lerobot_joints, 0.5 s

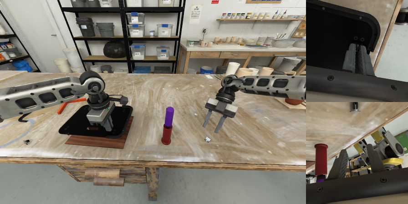R joints 104 64 -125 83 -45 89 58, 373 -322 99, -42 49 -76, -76 -65 0, 38. L joints 88 32 -90 98 -92 89 -41, 451 112 110, 0 0 -100, -96 28 0, 8. Torso joints 338. Base. Head -11 37. Camera 125 -17 466, 78 -15 -60, -19 -98 0
{"right_j1.pos": 104.3, "right_j2.pos": 63.7, "right_j3.pos": -124.6, "right_j4.pos": 83.5, "right_j5.pos": -44.8, "right_j6.pos": 89.0, "right_j7.pos": 58.5, "right_grip.pos": 35, "left_j1.pos": 87.8, "left_j2.pos": 32.4, "left_j3.pos": -89.7, "left_j4.pos": 97.7, "left_j5.pos": -92.1, "left_j6.pos": 89.3, "left_j7.pos": -40.7, "left_grip.pos": 7, "t1.pos": 338.4, "forward.pos": 0.0, "left.pos": 0.0, "turn_left.pos": 0.0, "pan.pos": -10.9, "tilt.pos": 37.0}

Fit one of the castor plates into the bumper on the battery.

{"right_j1.pos": 96.8, "right_j2.pos": 67.7, "right_j3.pos": -125.4, "right_j4.pos": 78.7, "right_j5.pos": -42.4, "right_j6.pos": 79.5, "right_j7.pos": 58.6, "right_grip.pos": 35, "left_j1.pos": 87.8, "left_j2.pos": 32.4, "left_j3.pos": -89.6, "left_j4.pos": 97.7, "left_j5.pos": -92.1, "left_j6.pos": 89.4, "left_j7.pos": -40.7, "left_grip.pos": 6, "t1.pos": 338.7, "forward.pos": 0.0, "left.pos": 0.0, "turn_left.pos": 0.0, "pan.pos": -10.9, "tilt.pos": 37.0}
